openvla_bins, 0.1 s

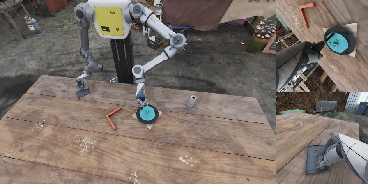R -489 -23 1126, 9 94 33, -100 10 -1, 3, tips 17 37 122, 19 65 124, 7 47 80, -11 43 72. L 83 75 858, 74 66 -11, 66 -75 -9, 0, tips 25 -80 122, 25 -84 102, 6 -54 85, -13 -44 81. Base. Camera 870, -2 -63 -78

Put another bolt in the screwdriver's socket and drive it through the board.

128 128 128 128 128 128 7 128 128 128 128 128 128 128 128 128 128 128 128 127 134 125 140 129 127 0 128 128 128 128 128 128 128 128 128 128 128 128 128 128 128
